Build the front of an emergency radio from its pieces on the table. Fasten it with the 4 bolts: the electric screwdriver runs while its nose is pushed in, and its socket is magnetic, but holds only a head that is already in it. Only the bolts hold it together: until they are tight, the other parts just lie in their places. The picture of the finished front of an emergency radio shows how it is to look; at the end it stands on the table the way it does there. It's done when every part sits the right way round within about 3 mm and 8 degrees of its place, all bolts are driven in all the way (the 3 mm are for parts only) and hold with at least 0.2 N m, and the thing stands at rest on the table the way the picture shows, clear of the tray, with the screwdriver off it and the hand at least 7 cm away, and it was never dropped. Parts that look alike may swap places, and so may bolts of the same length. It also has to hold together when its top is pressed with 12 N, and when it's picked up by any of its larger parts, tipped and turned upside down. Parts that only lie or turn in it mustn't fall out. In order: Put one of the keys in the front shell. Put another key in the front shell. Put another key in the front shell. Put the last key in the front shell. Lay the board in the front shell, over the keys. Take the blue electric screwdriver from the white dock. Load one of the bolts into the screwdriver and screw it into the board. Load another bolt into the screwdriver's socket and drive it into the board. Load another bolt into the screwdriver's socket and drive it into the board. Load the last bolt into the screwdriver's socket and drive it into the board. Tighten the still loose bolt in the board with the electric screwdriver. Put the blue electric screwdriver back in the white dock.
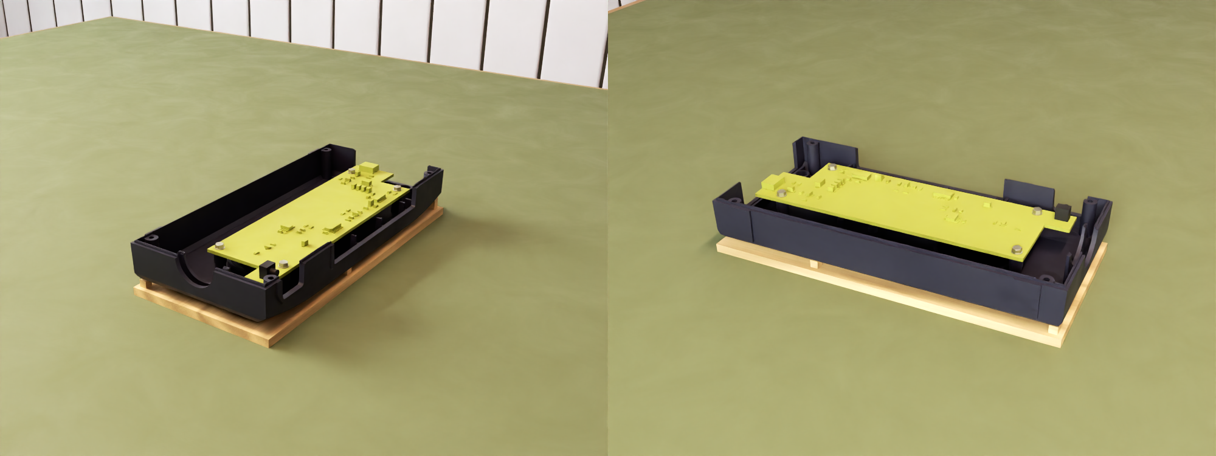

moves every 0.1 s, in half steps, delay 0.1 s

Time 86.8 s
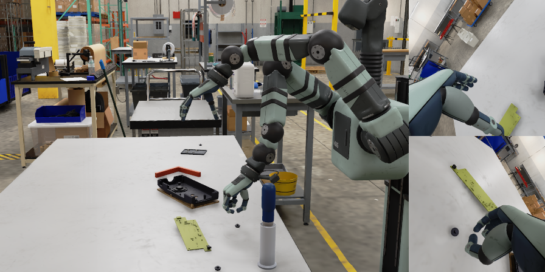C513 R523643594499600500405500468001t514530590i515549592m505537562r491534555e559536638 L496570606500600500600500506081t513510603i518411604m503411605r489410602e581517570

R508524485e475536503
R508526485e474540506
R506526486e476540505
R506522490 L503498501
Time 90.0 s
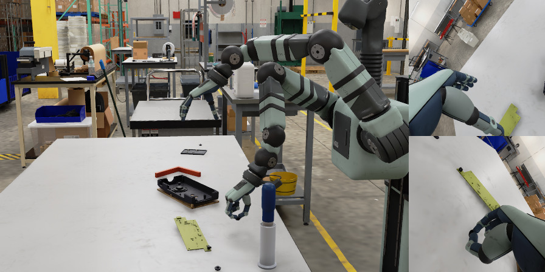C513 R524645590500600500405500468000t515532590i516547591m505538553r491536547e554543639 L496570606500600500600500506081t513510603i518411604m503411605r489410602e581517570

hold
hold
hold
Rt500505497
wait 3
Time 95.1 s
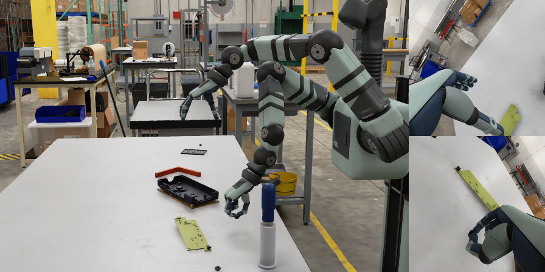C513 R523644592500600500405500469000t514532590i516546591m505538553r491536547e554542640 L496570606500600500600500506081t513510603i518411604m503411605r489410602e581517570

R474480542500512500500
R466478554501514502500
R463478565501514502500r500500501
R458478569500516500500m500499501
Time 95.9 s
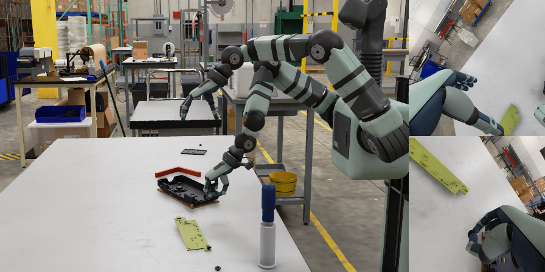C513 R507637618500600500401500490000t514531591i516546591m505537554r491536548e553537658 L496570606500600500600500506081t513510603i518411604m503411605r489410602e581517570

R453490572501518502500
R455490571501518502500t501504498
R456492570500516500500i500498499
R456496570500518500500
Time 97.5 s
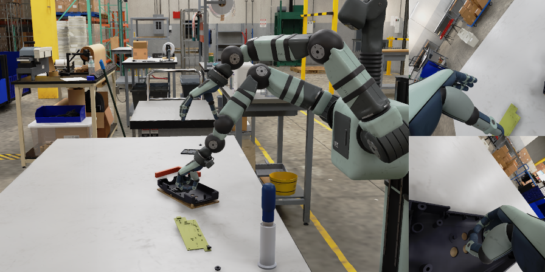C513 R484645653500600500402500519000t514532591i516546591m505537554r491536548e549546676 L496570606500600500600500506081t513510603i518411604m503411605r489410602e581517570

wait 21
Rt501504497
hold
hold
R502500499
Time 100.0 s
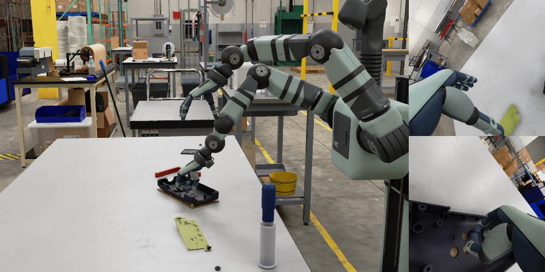C513 R484645653500600500402500519000t515532590i516546591m505537554r491536548e549546676 L496570606500600500600500506081t513510603i518411604m503411605r489410602e581517570

R504506498
R504510498500502500500
R501512497
R501512497
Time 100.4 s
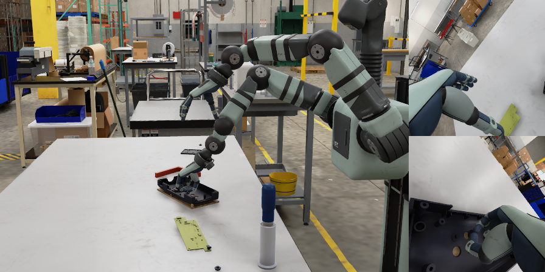C513 R484646653500600500402500520000t515532590i516546591m505537554r491536548e549547676 L496570606500600500600500506081t513510603i518411604m503411605r489410602e581517570

R501508497
R502504499t500502499i500498499
R502504499t500501500i500499500
Rt500499500i500501500
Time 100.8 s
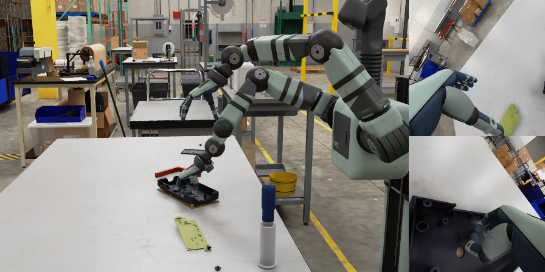C513 R484648653500600500402500520000t515532590i516546591m505537554r491536548e548549675 L496570606500600500600500506081t513510603i518411604m503411605r489410602e581517570

hold
Rt500498500i500502500
R504500498i500502500m500500501r500500501
Rm500500504r500499504
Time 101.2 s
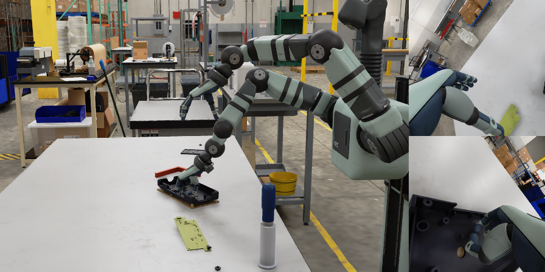C513 R484649653500600500402500520000t515531590i516548591m505537555r491536548e548549675 L496570606500600500600500506081t513510603i518411604m503411605r489410602e581517570

R502502499m500500505r500499504
R502502499i500501500m500500505r500499504
R502502499m500500504r500499504
hold
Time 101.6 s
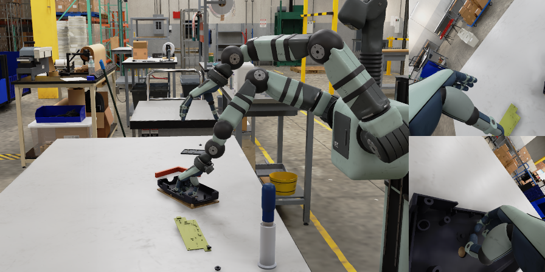C513 R484650653500600500402500520000t515530590i516549591m505537560r491535553e548550675 L496570606500600500600500506081t513510603i518411604m503411605r489410602e581517570

Ri499501501
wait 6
Ri499502502
hold
hold
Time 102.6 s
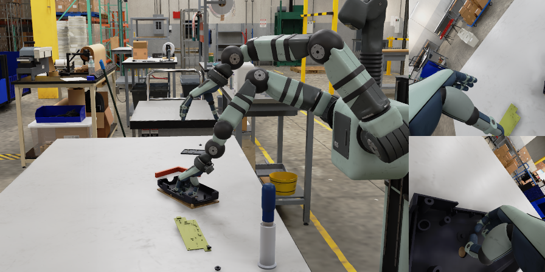C513 R484650653500600500402500520000t515530590i515549591m506537561r491534555e548550675 L496570606500600500600500506081t513510603i518411604m503411605r489410602e581517570

hold
hold
hold
hold
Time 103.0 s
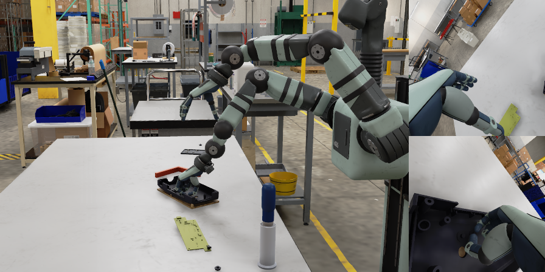C513 R484649653500600500402500520000t515530590i515549592m506537561r491534555e548550675 L496570606500600500600500506081t513510603i518411604m503411605r489410602e581517570

hold
hold
Ri499503502
hold
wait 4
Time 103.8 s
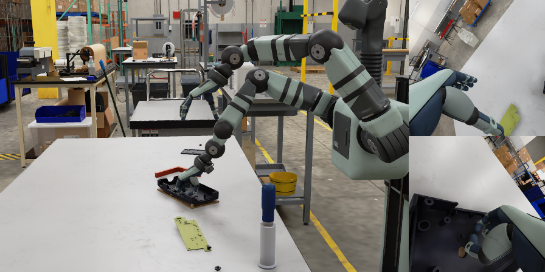C513 R484649653500600500402500520001t515530590i515550592m506537562r491534555e548550675 L496570606500600500600500506081t513510603i518411604m503411605r489410602e581517570

hold
hold
hold
Ri499500500
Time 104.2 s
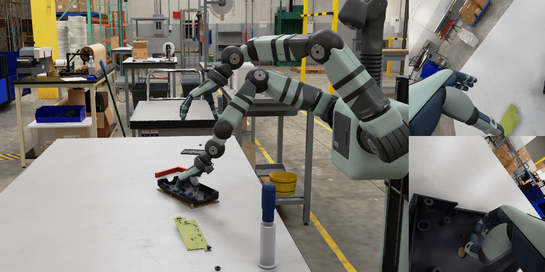C513 R484650653500600500402500520001t515530590i515551592m505537562r491534555e548550675 L496570606500600500600500506081t513510603i518411604m503411605r489410602e581517570

Ri499500500
Ri500499500
hold
Ri500499500
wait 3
Ri500499499
hold
hold
Ri500498499
hold
hold
Rt500500501
hold
Ri500497499
Rt500499501
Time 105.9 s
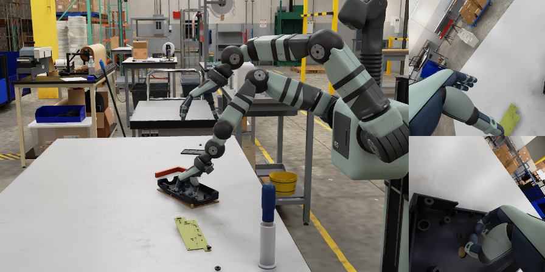C513 R484650653500600500402500520001t515530590i515550592m505537562r491534555e548550675 L496570606500600500600500506081t513510603i518411604m503411605r489410602e581517570

hold
Li499500500m500507500r500502500
Li497500500m500525495r500521501
Li496500500m501545478r501546487
Ri501497499 Li496500500m502544461r502551465
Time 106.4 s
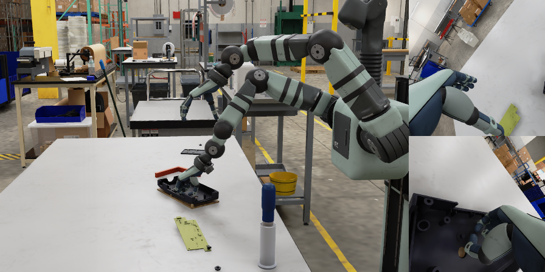C513 R484650653500600500402500520001t515529590i515550592m505537562r491534555e548550675 L496570606500600500600500506081t513510603i517411604m503419605r489415603e581517570

Lm501528463r502535454
Lm501510478
Ri500496498 Lm501502492
Lm500500497r500500495
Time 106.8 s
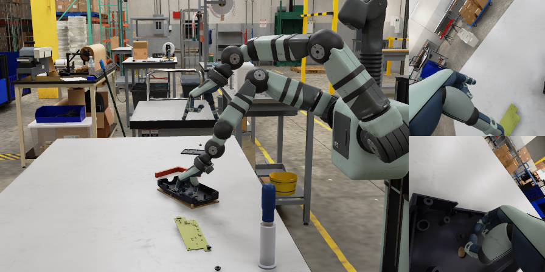C513 R484650653500600500402500520001t515529590i516550592m505537562r491534555e548550675 L496570606500600500600500506060t513511603i513412604m505463565r491466560e581517570

hold
Lm500500499
hold
Lt500499500i500502500
R504498498t499500501 L497502490500502500500t500496501i500505501
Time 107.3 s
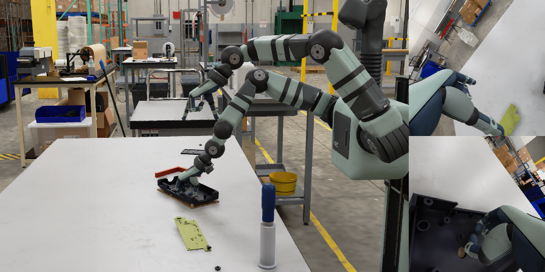C513 R484650653500600500402500520001t515529590i515550592m505537562r491534555e548550675 L496570606500600500600500506060t513511603i513412604m505463562r491466555e581517570

L492508479500506500500t500492501i500508498
R504496498 L482516462500512500500t500491498i500508493
R504494498 L472522447501518502500t500489492i500508489
R504490498 L466530430501524502500t500489488i500507487
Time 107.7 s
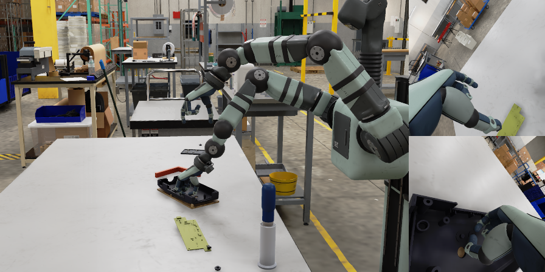C513 R484649653500600500402500520002t514529591i515550592m505537562r491534555e548550675 L493573601500600499600500500045t513502604i513425602m505463562r491466555e579517567

R504484498t500501499i500496497 L465536419502528499500t500490488i500508491
R504480498 L474544415502530499500t500490493i500509496
R501478497 L480550414500532500500t501490497i501510499
R499476498i500502501 L487554415500532500500t501490499i501511500
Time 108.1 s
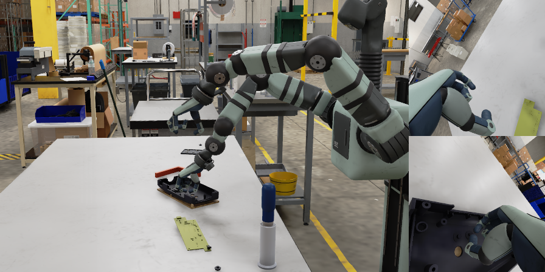C513 R484646653500600500402500520000t514529591i516546589m506537562r491534555e549548675 L486581584500600500598500479027t513489591i513435592m505463562r491466555e575521551

R502478499i499503502m500500501 L495558416501532502500t501490499i501511500
R502478499 L499560420501534502500t501492499i502511500
R502476499e504494507 L502562421500534500500i501505500
R500480500 L505562424500534500500t500496500i500505500
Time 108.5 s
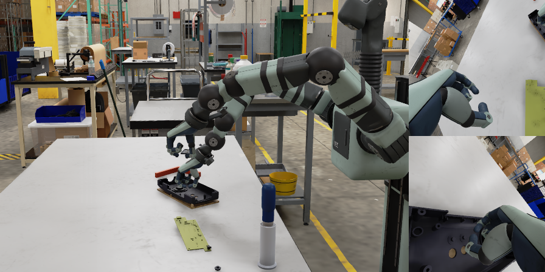C513 R484642652500600500402500520000t514530590i515549591m506537562r491534555e550545675 L484594566500600500589500455010t514478590i515448592m505463562r491466555e573527535

R501486502 L509562427500534500500t500494500i500502500
R501490502 L510564429500534500500t500501499i501505498
R503490501 L511566428500534500500t500493496i502511494m500500498r500500498
L519568429500534500500t501487492i503516489m500500497
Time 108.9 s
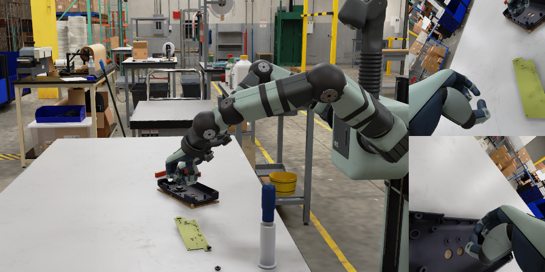C513 R484639652500600500402500520000t514530590i515549591m506537562r491534555e551543677 L485608550500600500575500434004t515474590i516452591m505463562r491466555e571535524

L525568432500534500500t502485493i503513492r500500497
L533570435500532500500t502491496i501505497m500500497
L540572436500532500500t500502503i498492505m500500502r500500502
L546572444500532500500t500503503m500501503
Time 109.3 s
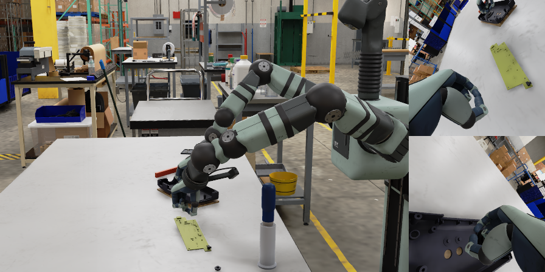C513 R484638652500600500402500520000t514530590i515549591m506537562r491534555e551543677 L490624535500600500557500418000t515467587i517458588m505463559r491466552e569546516

L551570453500530500500
L550562462500524500500m500500502
L549552467500520500500t500501501i500499500
L538536477500516500500
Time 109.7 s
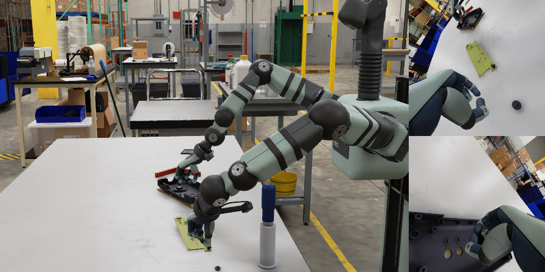C513 R484638652500600500402500520000t514530590i515549591m506537562r491534555e551543677 L500638525500600500539500408000t515470590i515451592m506464562r491466555e570554510

L527524487500510500500
R501498502 L513510494500504500500
hold
hold
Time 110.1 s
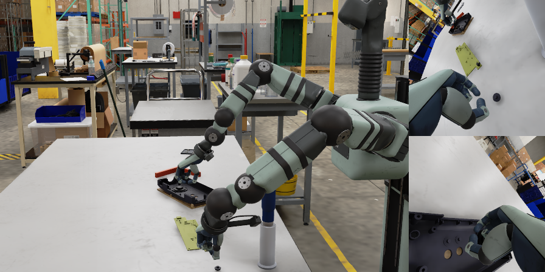C513 R484638652500600500402500520000t514530590i515549591m506537562r491534555e551543677 L504643522499600500532501405001t515471591i515451592m506464563r491466555e571557508

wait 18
L504498503
L505502502
L510508502
L512516503
L513522505
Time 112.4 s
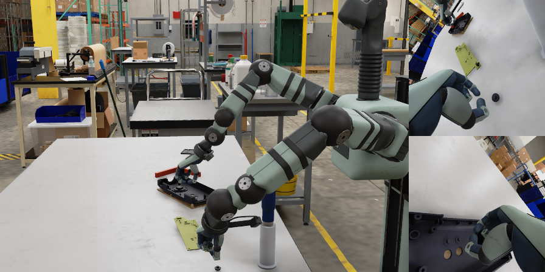C513 R484638652500600500402500520000t514530590i515549591m506537562r491534555e551543677 L505644522500600500532500405001t515471591i515451592m506464563r491466555e571557508

L514524506
L513524505
L508518503
L504514503
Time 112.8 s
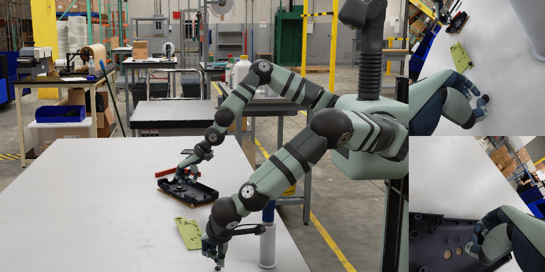C513 R484638652500600500402500520000t514530590i515549591m506537562r491534555e551543677 L508649523500600500533500405001t515471591i515451592m506464563r491466555e571559507

L501508502
L503504501
hold
hold
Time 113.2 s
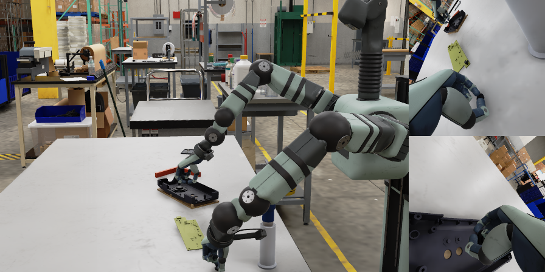C513 R484638652500600500402500520000t514530590i515549591m506537562r491534555e551543677 L508652523499600500532501405001t515471590i515451591m506464563r491466555e570560507

Lt500498500i500501500
Lt500495500i500504500
hold
Lt500496500i500499500
Lt500500499i500501499
Lt501498498i501503498m500500498r500500499
Lt501496497i501506497m500500497r500500497
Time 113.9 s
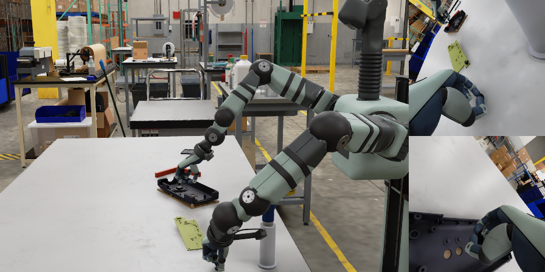C513 R484638652500600500402500520000t514530590i515549591m506537562r491534555e551543677 L508652523500600500532501405000t515467590i515452591m506464563r491466555e570560507

Li501506497
Lm500500497
L503498501i501506498m500500497r500500498
L502494499r500500498
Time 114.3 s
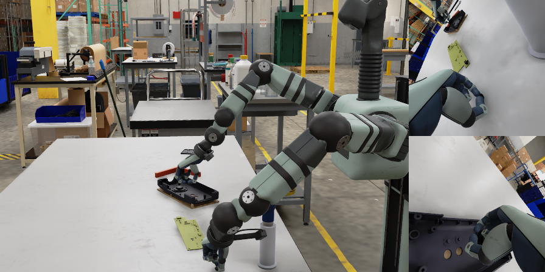C513 R484638652500600500402500520000t514530590i515549591m506537562r491534555e551543677 L508652523500600500533500405000t515467590i515452591m506463559r491466552e570560507

L502488499m500500497r500500498e505500496
L502480499r500500498
L503474501m500500497r500500498
L501474502i501505497r500499498
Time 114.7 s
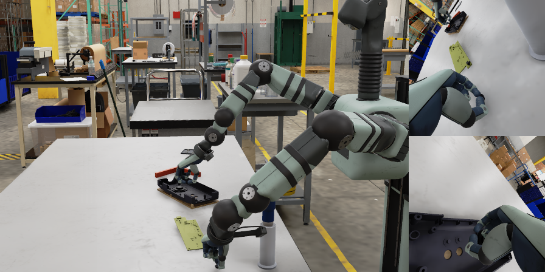C513 R484638652500600500402500520000t514530590i515549591m506537562r491534555e551543677 L508649522500600500533500405000t515468590i516453591m506463556r492466550e571559507

L501478502m500500498r500499498
L503486501m500499498
L503492501r500499499
Lr500499499
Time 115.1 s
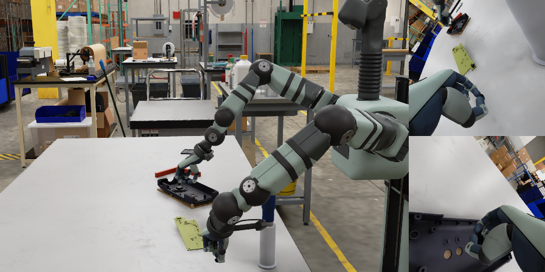C513 R484638652500600500402500520000t514530590i515549591m506537562r491534555e551543677 L508645522500600500533500405000t515468590i516453591m506463553r491465548e572556506

hold
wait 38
Lt500495498
hold
Lt500494497i501506496
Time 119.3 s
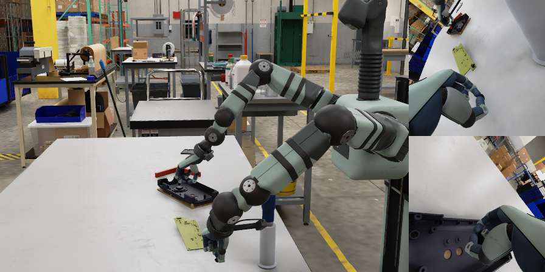C513 R484638652500600500402500520000t514530590i515549591m506537562r491534555e551543677 L508645522500600500533500405000t515468590i516453591m506462553r491464547e572557507

hold
hold
hold
hold
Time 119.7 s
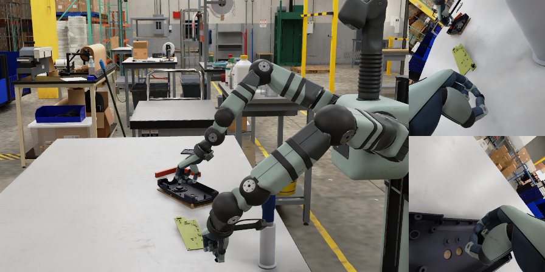C513 R484638652500600500402500520000t514530590i515549591m506537562r491534555e551543677 L508645522500600500533500405000t514468590i516453591m506462553r491464547e572557507

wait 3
R503494501 L502492504
R503486501 L502484504
R503478501 L502472504
R504472503 L503458501
R504470503 L503442501
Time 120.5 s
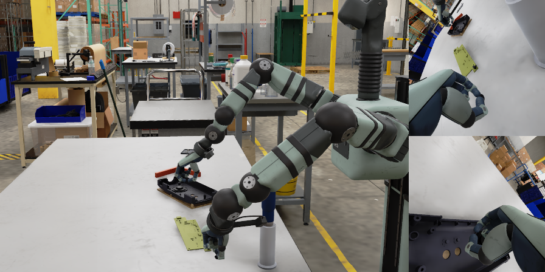C513 R484636652500600500402500520000t514530590i515549591m506537562r491534555e552541677 L508643523500600500533500405000t514468590i516453591m506462553r491464547e573555507

R503474501 L504432503
R501484502 L504428503
R501494502 L503428501
L503430501
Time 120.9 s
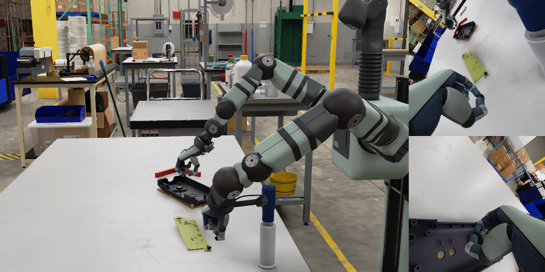C513 R484631652500600500402500520000t514530590i515549591m506537562r491534555e554538677 L508629523499600500532501405000t514468590i516453591m506462553r491464547e577547507

L501430502
L502434504
L504442503
L503456501
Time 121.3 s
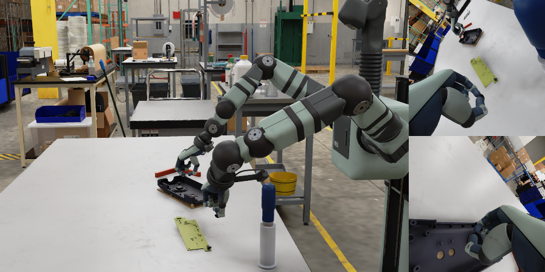C513 R484631652500600500402500520000t514530590i515549591m506537562r491534555e554538677 L508615523500600500533500405000t514468590i516453591m506462553r491464547e581540508

L501468502
L501482502
hold
hold
